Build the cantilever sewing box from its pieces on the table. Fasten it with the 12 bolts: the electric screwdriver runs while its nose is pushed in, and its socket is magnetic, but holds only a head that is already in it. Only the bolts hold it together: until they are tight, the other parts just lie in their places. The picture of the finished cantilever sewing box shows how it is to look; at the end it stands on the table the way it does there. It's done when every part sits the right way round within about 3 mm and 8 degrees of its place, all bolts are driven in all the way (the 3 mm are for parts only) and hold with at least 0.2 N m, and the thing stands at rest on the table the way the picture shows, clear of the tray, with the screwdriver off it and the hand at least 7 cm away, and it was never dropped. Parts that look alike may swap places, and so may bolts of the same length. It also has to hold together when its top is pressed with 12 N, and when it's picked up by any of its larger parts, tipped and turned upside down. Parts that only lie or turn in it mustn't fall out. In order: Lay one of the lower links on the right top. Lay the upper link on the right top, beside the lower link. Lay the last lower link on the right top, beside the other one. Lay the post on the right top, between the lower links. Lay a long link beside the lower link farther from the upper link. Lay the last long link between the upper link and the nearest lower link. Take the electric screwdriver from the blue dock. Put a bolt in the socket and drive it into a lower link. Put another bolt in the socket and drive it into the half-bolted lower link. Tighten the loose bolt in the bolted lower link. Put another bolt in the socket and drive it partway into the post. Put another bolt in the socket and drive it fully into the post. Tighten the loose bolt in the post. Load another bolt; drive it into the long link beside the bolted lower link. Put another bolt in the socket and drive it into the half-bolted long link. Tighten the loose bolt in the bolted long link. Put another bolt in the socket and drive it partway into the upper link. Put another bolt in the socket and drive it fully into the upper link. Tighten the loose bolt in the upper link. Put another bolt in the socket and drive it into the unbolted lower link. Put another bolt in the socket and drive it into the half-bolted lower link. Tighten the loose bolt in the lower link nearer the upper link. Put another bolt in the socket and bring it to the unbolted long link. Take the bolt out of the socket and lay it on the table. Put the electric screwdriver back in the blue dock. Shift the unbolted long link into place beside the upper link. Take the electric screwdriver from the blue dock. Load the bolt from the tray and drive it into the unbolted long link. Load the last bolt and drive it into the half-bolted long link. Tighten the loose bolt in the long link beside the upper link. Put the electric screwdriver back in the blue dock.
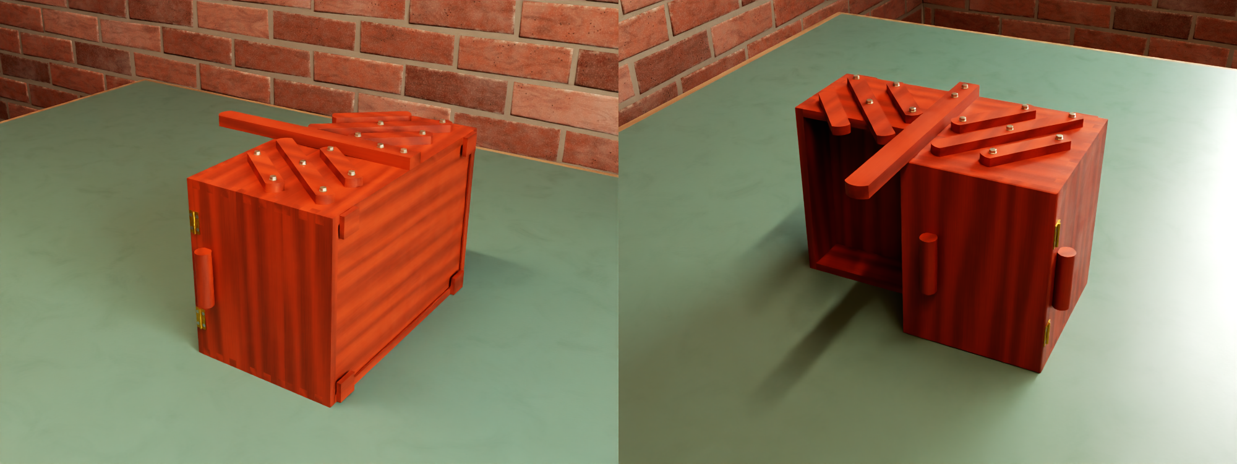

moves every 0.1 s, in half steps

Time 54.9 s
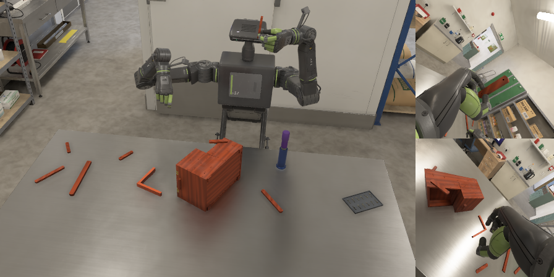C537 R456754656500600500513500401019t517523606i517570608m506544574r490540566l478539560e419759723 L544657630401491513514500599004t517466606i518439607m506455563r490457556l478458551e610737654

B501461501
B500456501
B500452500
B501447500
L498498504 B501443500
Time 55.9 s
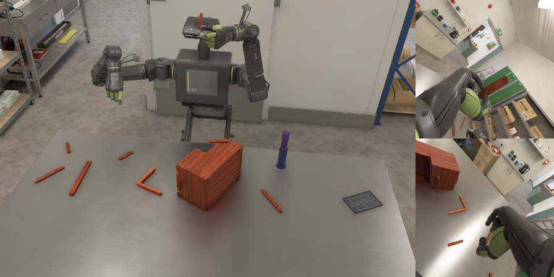C537 R398754663500600500514500401019t517523606i517570608m506544574r490540566l478539560e361759730 L487657636401491513513500599004t517466606i518439607m506455563r490457556l478458551e552737661

B501436501
Lt501494497 B501436501
B501437501
B501438501
B501442500
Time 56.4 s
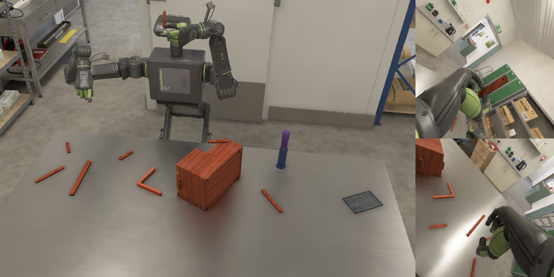C537 R367754666500600500514500401019t517523606i517570608m506544574r490540566l478539560e327759733 L456657640401491513513500599004t518466606i518439607m506455563r490457556l478458551e519737665

B500444500
B500448500
B501452501
B501457501
B501461500
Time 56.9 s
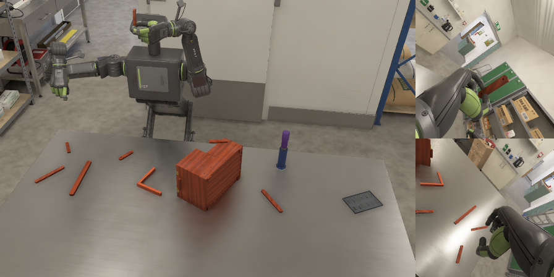C537 R336755669500600500514500401019t517523606i517570608m506544574r490540566l478539560e300759735 L425657644401491513513500599004t518466606i518439607m506455563r490457556l478458551e491737668

B500465500
B500471500
B500478500
B501484500
B500490500
